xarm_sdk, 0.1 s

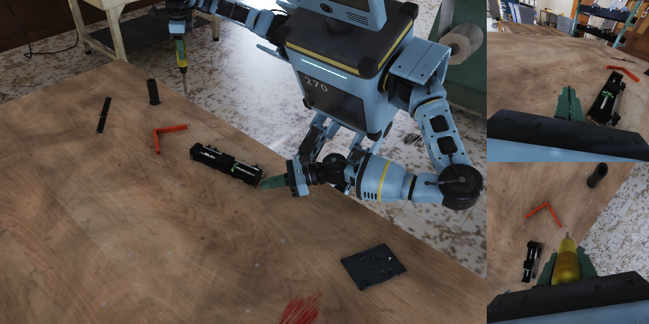R 401 -420 301, 0 0 -100, -72 -70 0, 35. L 510 68 91, 68 -67 -30, -71 -71 0, 2. Base. Camera 1092 535 879, -53 -50 -68, -70 72 1
right.set_servo_cartesian([401.0, -419.7, 300.9, 179.9, 0.0, -45.9])
right.set_gripper_position(272)
left.set_servo_cartesian([509.9, 67.9, 90.7, 179.9, -72.7, -44.7])
left.set_gripper_position(14)
base.move(0.0, 0.0, 0.0)

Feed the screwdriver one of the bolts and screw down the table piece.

right.set_servo_cartesian([400.8, -419.4, 302.1, 179.9, 0.0, -45.8])
right.set_gripper_position(194)
left.set_servo_cartesian([510.0, 68.1, 90.9, 179.9, -72.6, -44.7])
left.set_gripper_position(1)
